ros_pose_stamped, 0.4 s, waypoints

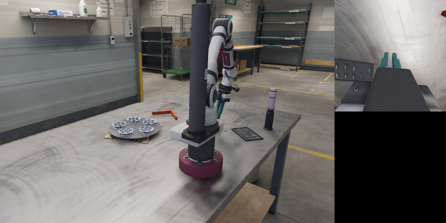R 137 -377 71, 20 3 -98, 87 -47 16, 11. Camera -425 704 510, 61 -72 -33, -77 -64 -1
pose: {position: {x: 0.1371, y: -0.3775, z: 0.0714}, orientation: {x: 0.851, y: 0.515, z: 0.092, w: 0.039}}
gripper: {position: 0.0110}

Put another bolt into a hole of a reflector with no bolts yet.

pose: {position: {x: 0.0119, y: -0.4210, z: 0.0465}, orientation: {x: 0.868, y: 0.497, z: 0.010, w: 0.005}}
